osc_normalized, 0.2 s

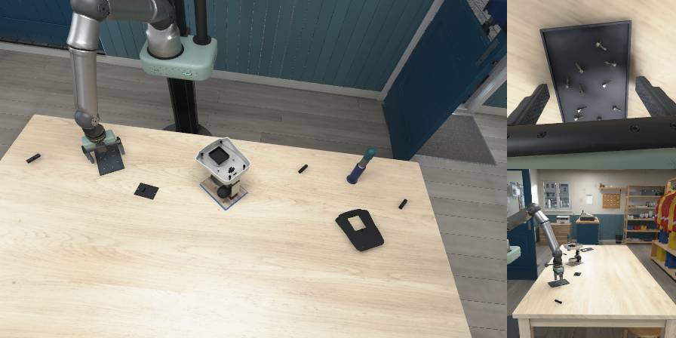R 532 -150 780, -1 0 -100, -50 87 0, 110. Base. Camera 1221 418 1788, -57 4 -82, -7 99 9

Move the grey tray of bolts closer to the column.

[-0.002, 0.000, -0.027, 0.000, 0.000, 0.000, -1.00, 0.000, 0.000, 0.000]
